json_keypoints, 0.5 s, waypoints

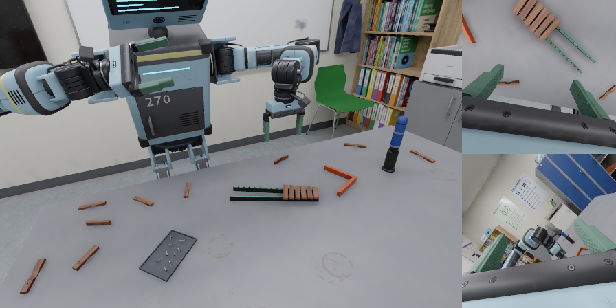R 490 -21 507, 23 96 13, 78 -10 -62, 110. L 420 330 222, -1 0 -100, 0 -100 0, 110. Base. Camera 1097 -61 585, -84 25 -49, 32 95 -7
{"right": {"points": [462.8, -136.8, 491.2, 439.2, -14.7, 547.4, 540.6, -27.3, 467.1]}, "left": {"points": [420.7, 330.3, 342.4, 420.2, 265.2, 222.4, 420.0, 395.2, 222.4]}, "base": [0.0, 0.0, 0.000]}

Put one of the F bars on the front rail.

{"right": {"points": [483.9, -198.7, 418.3, 565.5, -99.5, 464.4, 568.4, -128.2, 337.6]}, "left": {"points": [420.8, 330.1, 342.1, 420.3, 265.1, 222.1, 420.0, 395.1, 222.2]}}
